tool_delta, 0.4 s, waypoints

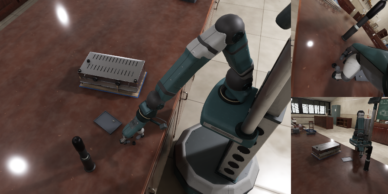R -63 923 506, 0 100 0, -91 0 -42, 14, tips 17 26 107, 17 68 107, 6 43 74. Base. Camera 944, -1 78 63, 100 1 0

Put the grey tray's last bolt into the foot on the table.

R500500487500500500500t500500500i500500500m500500500 B500500500
